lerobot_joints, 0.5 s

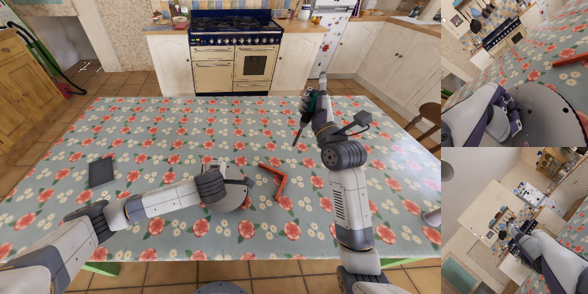R joints 12 19 2 122 27 -31 86, 600 -223 1131, 65 75 13, 73 -66 16, 0, tips 68 94 79, 22 40 70, 5 35 66, -11 33 64, -27 36 66. L joints 40 21 -70 116 4 -92 73, 482 0 832, 13 -5 -99, -99 1 -13, 0, tips 19 -38 106, 19 -57 107, 7 -45 63, -10 -43 56, -22 -42 51. Torso joints 679. Base. Camera 130 -1 1391, 68 0 -73, 0 -100 0
{"right_j1.pos": 12.0, "right_j2.pos": 19.4, "right_j3.pos": 2.5, "right_j4.pos": 122.0, "right_j5.pos": 27.0, "right_j6.pos": -30.6, "right_j7.pos": 85.8, "right_grip.pos": 0, "right_thumb_x.pos": 67.6, "right_thumb_y.pos": 93.8, "right_thumb_z.pos": 79.3, "right_index_x.pos": 21.6, "right_index_y.pos": 39.7, "right_index_z.pos": 70.4, "right_middle_x.pos": 4.8, "right_middle_y.pos": 35.3, "right_middle_z.pos": 66.2, "right_ring_x.pos": -11.2, "right_ring_y.pos": 32.9, "right_ring_z.pos": 64.2, "right_little_x.pos": -27.1, "right_little_y.pos": 35.6, "right_little_z.pos": 66.3, "left_j1.pos": 40.3, "left_j2.pos": 21.1, "left_j3.pos": -70.3, "left_j4.pos": 115.7, "left_j5.pos": 3.7, "left_j6.pos": -91.8, "left_j7.pos": 73.1, "left_grip.pos": 0, "left_thumb_x.pos": 18.7, "left_thumb_y.pos": -38.1, "left_thumb_z.pos": 105.8, "left_index_x.pos": 18.7, "left_index_y.pos": -56.8, "left_index_z.pos": 106.8, "left_middle_x.pos": 6.6, "left_middle_y.pos": -44.7, "left_middle_z.pos": 62.9, "left_ring_x.pos": -10.0, "left_ring_y.pos": -42.5, "left_ring_z.pos": 55.8, "left_little_x.pos": -21.7, "left_little_y.pos": -42.0, "left_little_z.pos": 50.9, "t1.pos": 679.0, "forward.pos": 0.0, "left.pos": 0.0, "turn_left.pos": 0.0}

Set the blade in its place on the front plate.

{"right_j1.pos": 12.0, "right_j2.pos": 19.5, "right_j3.pos": 2.4, "right_j4.pos": 122.1, "right_j5.pos": 26.9, "right_j6.pos": -30.9, "right_j7.pos": 85.7, "right_grip.pos": 0, "right_thumb_x.pos": 64.0, "right_thumb_y.pos": 95.7, "right_thumb_z.pos": 79.3, "right_index_x.pos": 21.7, "right_index_y.pos": 40.5, "right_index_z.pos": 67.0, "right_middle_x.pos": 4.9, "right_middle_y.pos": 37.7, "right_middle_z.pos": 60.7, "right_ring_x.pos": -12.0, "right_ring_y.pos": 35.3, "right_ring_z.pos": 59.7, "right_little_x.pos": -27.5, "right_little_y.pos": 37.3, "right_little_z.pos": 63.0, "left_j1.pos": 40.4, "left_j2.pos": 23.5, "left_j3.pos": -70.2, "left_j4.pos": 116.3, "left_j5.pos": 5.8, "left_j6.pos": -86.9, "left_j7.pos": 71.1, "left_grip.pos": 0, "left_thumb_x.pos": 21.7, "left_thumb_y.pos": -57.1, "left_thumb_z.pos": 93.8, "left_index_x.pos": 23.3, "left_index_y.pos": -38.1, "left_index_z.pos": 91.8, "left_middle_x.pos": 6.6, "left_middle_y.pos": -44.5, "left_middle_z.pos": 63.0, "left_ring_x.pos": -10.2, "left_ring_y.pos": -42.8, "left_ring_z.pos": 55.5, "left_little_x.pos": -21.3, "left_little_y.pos": -41.9, "left_little_z.pos": 50.9, "t1.pos": 679.5, "forward.pos": 0.0, "left.pos": 0.2, "turn_left.pos": 0.0}
